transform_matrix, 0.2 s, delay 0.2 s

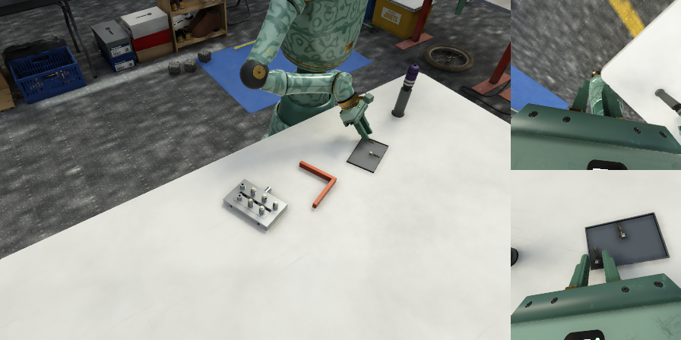R 406 -243 36, 63 11 -77, 18 -98 0, 24. L 400 361 267, 0 0 -100, 30 -95 -1, 24. Base. Camera 758 -1227 911, -45 51 -74, 75 66 0
right matrix: 0.755 0.182 0.630 0.406 0.141 -0.983 0.115 -0.243 0.640 0.002 -0.768 0.036; gripper: 0.024
left matrix: 0.955 0.297 -0.003 0.400 0.297 -0.955 0.004 0.361 -0.002 -0.005 -1.000 0.267; gripper: 0.024
base: 0.000 0.000 0.000

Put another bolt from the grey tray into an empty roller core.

right matrix: 0.754 0.165 0.636 0.406 0.132 -0.986 0.099 -0.242 0.643 0.010 -0.765 0.029
